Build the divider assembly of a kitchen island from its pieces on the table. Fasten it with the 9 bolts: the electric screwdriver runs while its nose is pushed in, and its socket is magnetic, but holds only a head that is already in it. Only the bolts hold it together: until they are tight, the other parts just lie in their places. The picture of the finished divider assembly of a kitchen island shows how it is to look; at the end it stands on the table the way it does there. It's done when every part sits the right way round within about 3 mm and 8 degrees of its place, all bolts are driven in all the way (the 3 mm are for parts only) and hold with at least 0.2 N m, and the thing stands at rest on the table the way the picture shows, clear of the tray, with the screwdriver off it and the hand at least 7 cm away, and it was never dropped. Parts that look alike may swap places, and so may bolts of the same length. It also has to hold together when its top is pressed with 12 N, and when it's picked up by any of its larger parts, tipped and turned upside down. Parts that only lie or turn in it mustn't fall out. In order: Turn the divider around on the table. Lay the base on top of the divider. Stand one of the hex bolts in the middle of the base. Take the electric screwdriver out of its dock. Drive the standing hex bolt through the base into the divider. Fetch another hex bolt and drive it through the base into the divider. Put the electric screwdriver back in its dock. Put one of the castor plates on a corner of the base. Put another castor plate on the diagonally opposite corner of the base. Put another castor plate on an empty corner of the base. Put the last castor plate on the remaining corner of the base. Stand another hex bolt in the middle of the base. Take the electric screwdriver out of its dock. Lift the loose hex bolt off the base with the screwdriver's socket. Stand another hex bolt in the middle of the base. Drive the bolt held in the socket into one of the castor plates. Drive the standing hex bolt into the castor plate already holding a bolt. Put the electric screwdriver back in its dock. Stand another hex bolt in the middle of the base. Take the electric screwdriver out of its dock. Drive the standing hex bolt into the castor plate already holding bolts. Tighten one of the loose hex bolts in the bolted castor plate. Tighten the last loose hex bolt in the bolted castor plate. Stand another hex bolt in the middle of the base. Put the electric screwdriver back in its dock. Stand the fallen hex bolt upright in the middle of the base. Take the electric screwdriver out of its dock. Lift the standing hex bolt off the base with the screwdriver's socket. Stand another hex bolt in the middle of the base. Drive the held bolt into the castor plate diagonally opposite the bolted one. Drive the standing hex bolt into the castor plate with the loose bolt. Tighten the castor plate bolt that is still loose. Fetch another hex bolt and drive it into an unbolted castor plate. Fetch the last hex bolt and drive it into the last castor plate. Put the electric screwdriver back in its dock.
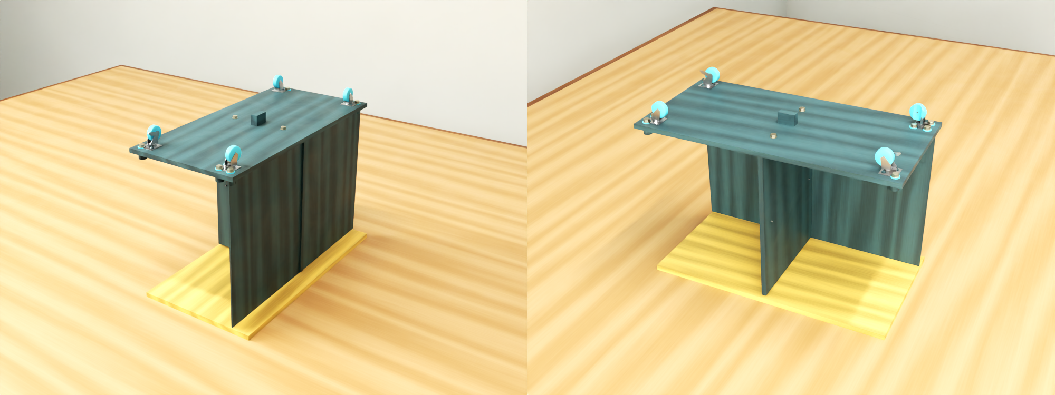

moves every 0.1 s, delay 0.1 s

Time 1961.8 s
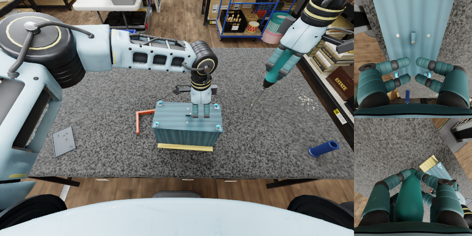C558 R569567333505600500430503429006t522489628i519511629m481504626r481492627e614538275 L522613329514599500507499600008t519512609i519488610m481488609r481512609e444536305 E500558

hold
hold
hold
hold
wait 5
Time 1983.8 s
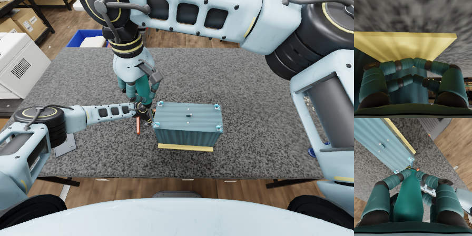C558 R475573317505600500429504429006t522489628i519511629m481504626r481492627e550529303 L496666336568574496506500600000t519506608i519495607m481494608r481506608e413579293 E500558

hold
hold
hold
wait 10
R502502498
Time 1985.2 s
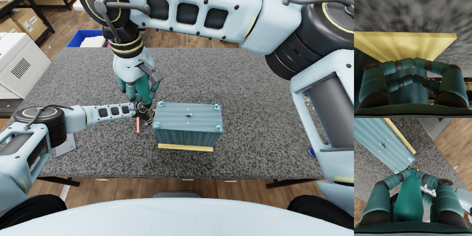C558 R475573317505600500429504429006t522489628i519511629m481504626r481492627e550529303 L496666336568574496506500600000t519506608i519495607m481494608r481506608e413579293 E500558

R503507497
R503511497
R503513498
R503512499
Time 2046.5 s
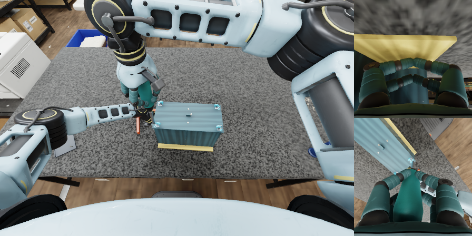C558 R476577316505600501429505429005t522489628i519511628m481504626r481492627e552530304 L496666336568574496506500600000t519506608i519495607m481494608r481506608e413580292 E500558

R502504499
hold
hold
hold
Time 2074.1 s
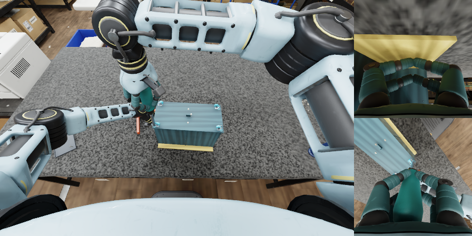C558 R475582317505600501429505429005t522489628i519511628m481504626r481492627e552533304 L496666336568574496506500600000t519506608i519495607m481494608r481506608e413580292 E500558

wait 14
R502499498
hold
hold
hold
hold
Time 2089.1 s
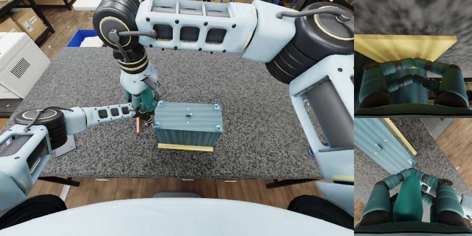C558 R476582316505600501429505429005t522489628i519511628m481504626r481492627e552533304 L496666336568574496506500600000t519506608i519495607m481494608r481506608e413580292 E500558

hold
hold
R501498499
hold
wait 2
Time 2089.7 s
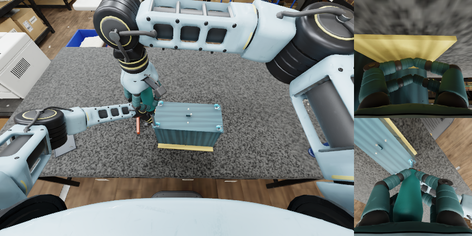C558 R476581317505600501429505429005t522489628i519511628m481504626r481492627e552533304 L496666336568574496506500600000t519506608i519495607m481494608r481506608e413580292 E500558

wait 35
R500499499
hold
hold
hold
hold
hold
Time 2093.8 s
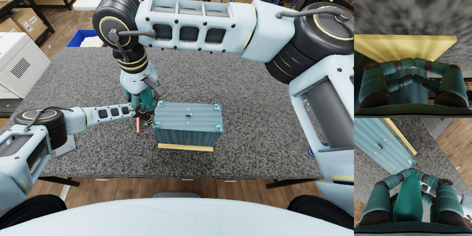C558 R475582317505600501429505429005t522489628i519511628m481504626r481492627e552533304 L496666336568574496506500600000t519506608i519495607m481494608r481506608e413580292 E500558

hold
hold
hold
hold
hold
hold
hold
hold
R501499498
hold
R501500498
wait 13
R501498499
R501497499
hold
R502497498
R502498497
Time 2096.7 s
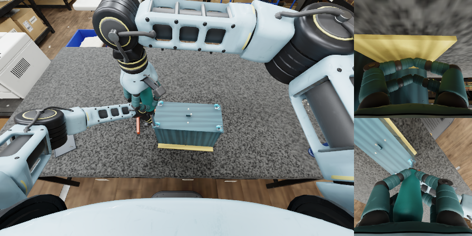C558 R475582317505600501429505429005t522489628i519511628m481504626r481492627e552533304 L496666336568574496506500600000t519506608i519495607m481494608r481506608e413580292 E500558

R502498496
hold
hold
hold
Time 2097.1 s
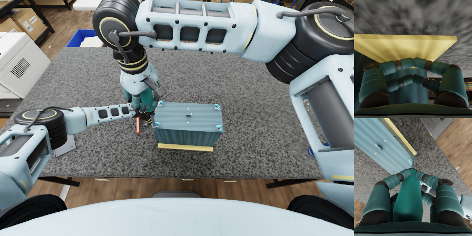C558 R476581316505600502429505429005t522489628i519511628m481504626r481492627e552533304 L496666336568574496506500600000t519506608i519495607m481494608r481506608e413580292 E500558

hold
hold
hold
hold
hold
hold
hold
hold
hold
R501499499
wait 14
R501499499
R501500499
hold
hold
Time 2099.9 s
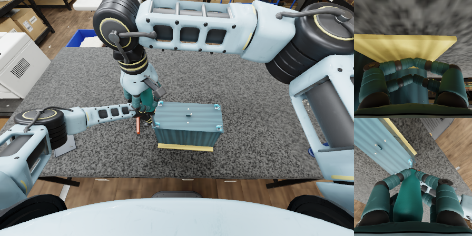C558 R476582316505600502429505429005t522489628i519511628m481504626r481492627e552533304 L496666336568574496506500600000t519506608i519495607m481494608r481506608e413581292 E500558

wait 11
R502498499
R502497499
hold
hold
R500498499
R499498499
hold
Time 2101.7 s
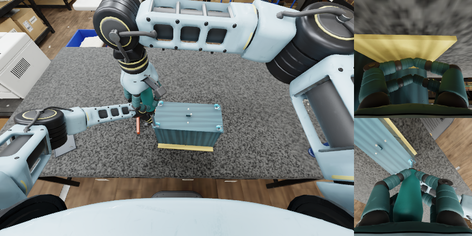C558 R476582316505600501429505429005t522489628i519511628m481504626r481492627e552533304 L496666336568574496506500600000t519506608i519495607m481494608r481506608e413580292 E500558

R500498499
hold
hold
hold
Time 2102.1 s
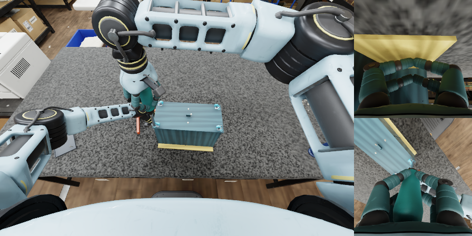C558 R475581317505600501429505429005t522489628i519511628m481504626r481492627e552533304 L496666336568574496506500600000t519506608i519495607m481494608r481506608e413580292 E500558

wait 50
R501499498
hold
hold
hold
hold
hold
hold
hold
hold
hold
hold
hold
hold
hold
hold
hold
R501499498
hold
R501500498
hold
hold
hold
hold
hold
hold
hold
hold
hold
hold
hold
hold
R501499499
R501498499
R501497499
hold
R502497499
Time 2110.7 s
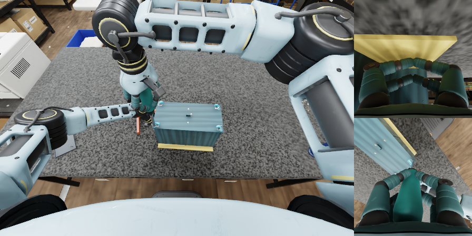C558 R475582316505600501429505429005t522489628i519511628m481504626r481492627e552533304 L496666336568574496506500600000t519506608i519495607m481494608r481506608e413580292 E500558

R503498498
hold
hold
R502498499
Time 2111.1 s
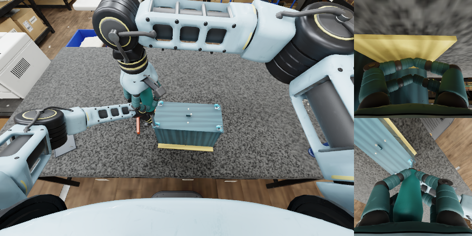C558 R476582316505600501429505429005t522489628i519511628m481504626r481492627e552533304 L496666336568574496506500600000t519506608i519495607m481494608r481506608e413580292 E500558

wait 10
R501499499
hold
hold
R501499498
R501500498
hold
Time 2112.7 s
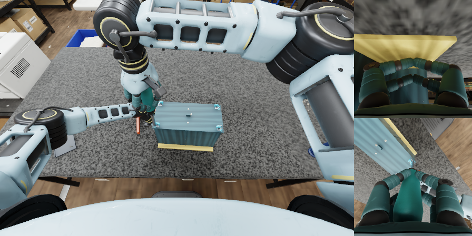C558 R476582316505600501429505429005t522489628i519511628m481504626r481492627e552533304 L496666336568574496506500600000t519506608i519495607m481494608r481506608e413580292 E500558

hold
R501499499
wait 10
R501498499
R501497499
hold
hold
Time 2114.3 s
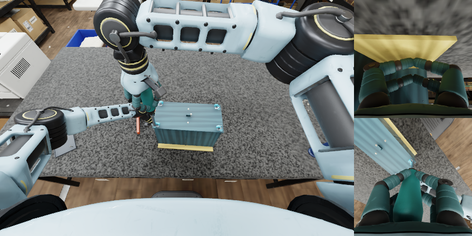C558 R476582316505600501429505429005t522489628i519511628m481504626r481492627e552533304 L496666336568574496506500600000t519506608i519495607m481494608r481506608e413580292 E500558

R501498499
R501498500
hold
hold
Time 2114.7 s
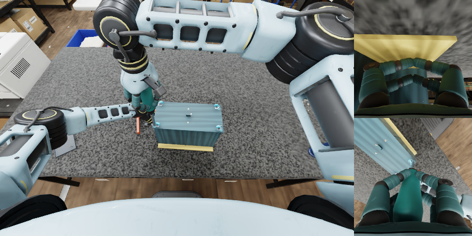C558 R476581317505600501429505429005t522489628i519511628m481504626r481492627e552533304 L496666336568574496506500600000t519506608i519495607m481494608r481506608e413580292 E500558

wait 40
R501499499
hold
R501500499
hold
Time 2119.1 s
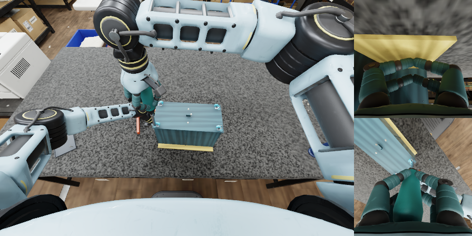C558 R476582317505600501429505429005t522489628i519511628m481504626r481492627e552533304 L496666336568574496506500600000t519506608i519495607m481494608r481506608e413580292 E500558

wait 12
R501497498
hold
hold
hold
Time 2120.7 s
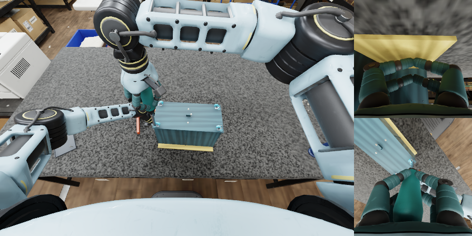C558 R476582317505600501429505429005t522489628i519511628m481504626r481492627e552533304 L496666336568574496506500600000t519506608i519495607m481494608r481506608e413580292 E500558

hold
hold
hold
hold
hold
R501498498
hold
hold
hold
hold
hold
hold
hold
hold
hold
R501499499
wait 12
R500499498
hold
R501500498
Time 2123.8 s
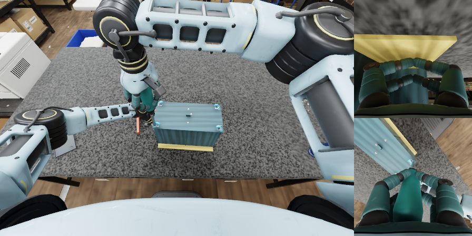C558 R475582317505600501429505429005t522489628i519511628m481504626r481492627e552533304 L496666336568574496506500600000t519506608i519495607m481494608r481506608e413580292 E500558

R501500499
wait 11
R501499499
R501498498
R501497498
hold
R502497499
hold
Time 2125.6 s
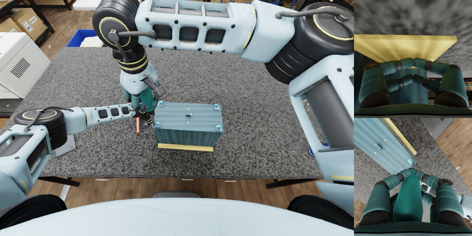C558 R475582317505600501429505429005t522489628i519511628m481504626r481492627e552533304 L496666336568574496506500600000t519506608i519495607m481494608r481506608e413580292 E500558

R503498499
hold
hold
hold
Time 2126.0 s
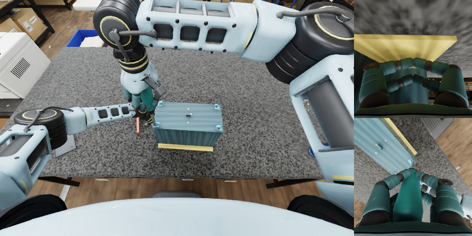C558 R476581317505600501429505429005t522489628i519511628m481504626r481492627e552533304 L496666336568574496506500600000t519506608i519495607m481494608r481506608e413580292 E500558

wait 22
R500498499
hold
hold
hold
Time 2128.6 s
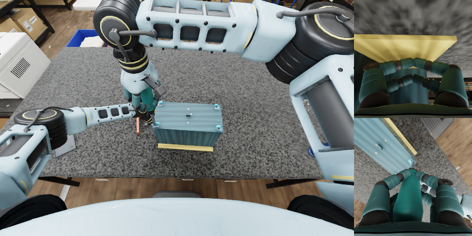C558 R476581317505600501429505429005t522489628i519511628m481504626r481492627e552533304 L496666336568574496506500600000t519506608i519495607m481494608r481506608e413580292 E500558

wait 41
R501499498
hold
hold
hold
hold
hold
hold
hold
hold
hold
hold
hold
hold
R501499499
hold
R502500499
hold
hold
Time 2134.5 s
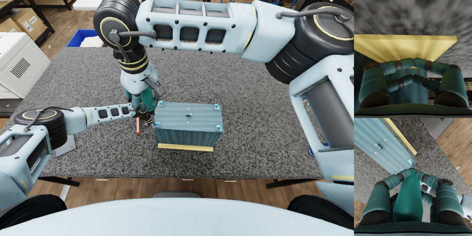C558 R476582317505600501429505429005t522489628i519511628m481504626r481492627e552533304 L496666336568574496506500600000t519506608i519495607m481494608r481506608e413580292 E500558

hold
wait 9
L501501499
L501503499
L501505499
